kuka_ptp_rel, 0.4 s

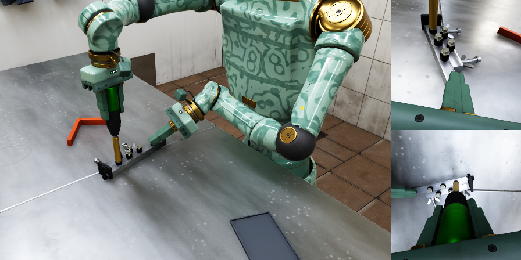R joints 103 -1 -83 49 -134 118 86, 614 -8 180, 0 0 -100, 97 25 0, 36. L joints 55 16 -88 112 13 -98 -71, 488 -38 33, 84 -23 -49, -27 -96 0, 0. Torso joints 237. Base. Camera 951 760 613, -52 -68 -51, -79 61 0

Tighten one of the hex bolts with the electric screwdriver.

R: PTP_REL {A1 -0.08, A2 0.13, A3 0.03, A4 0.50, A5 -0.04, A6 0.00, A7 0.36}
R: GRIP(25.9)
